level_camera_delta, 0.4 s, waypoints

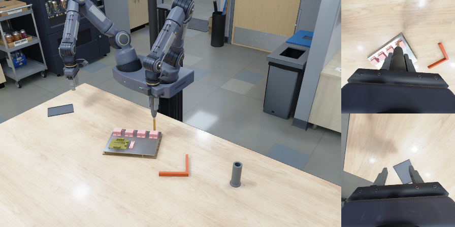R -569 856 1631, 0 100 1, -4 1 -100, 60. L -99 815 1324, -3 100 -1, 68 1 -73, 31. Base. Camera 1007, -1 54 84, 100 2 0

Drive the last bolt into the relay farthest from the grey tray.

R500500500500500500500 L500507501500500500469 B500500500
